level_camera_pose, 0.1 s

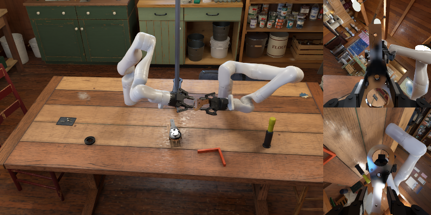R 116 993 1351, 86 42 29, 6 -64 76, 37. L 194 1044 1401, -91 -28 -31, -2 -71 70, 47. Camera 2060, -2 60 80, 100 4 0
R529748588586542529506436576037 L549761600409472469498429570047

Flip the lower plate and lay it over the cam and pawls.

L541764602412463470503433574035
